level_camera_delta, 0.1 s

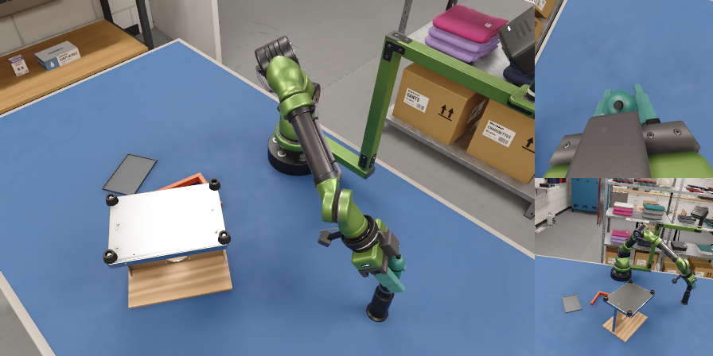R 257 762 460, 60 78 -17, -27 0 -96, 37. Camera 913, 0 72 69, 100 -1 0

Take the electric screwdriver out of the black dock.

R499472500500500500463
